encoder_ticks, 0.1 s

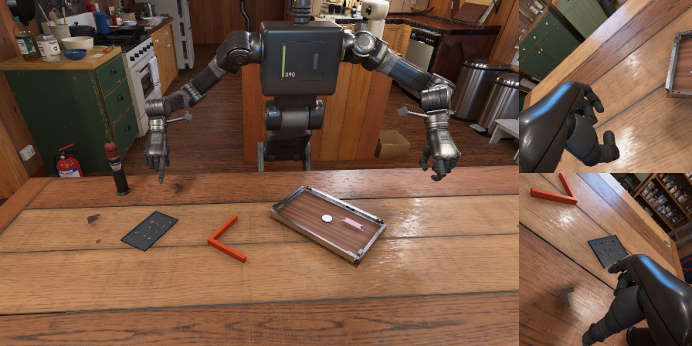R joints -36 38 42 116 59 -61 -14, 279 -501 83, 5 -2 -100, 100 1 5, 72, tips 15 -12 123, 15 105 124, 6 44 74, -10 40 66, -21 39 60. L joints 33 61 -33 113 46 -71 37, 473 328 163, 0 0 -100, -100 1 0, 19, tips 17 -23 106, 17 -71 107, 6 -44 74, -10 -40 66, -21 -39 59. Torso joints 320. Base. Camera 1195 -221 658, -84 5 -54, 6 100 0
1640,2480,2531,3372,2724,1350,1886,72,15,-12,123,15,105,124,6,44,74,-10,40,66,-21,39,60,2423,2746,1673,3332,2577,1241,2472,19,17,-23,106,17,-71,107,6,-44,74,-10,-40,66,-21,-39,59,320,0,0,2048

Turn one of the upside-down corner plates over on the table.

1628,2487,2545,3371,2735,1322,1901,72,15,-12,123,16,106,124,6,44,74,-10,41,66,-21,39,60,2424,2746,1673,3332,2576,1241,2472,19,17,-23,106,17,-71,107,6,-44,74,-10,-41,66,-21,-39,60,320,0,0,2048
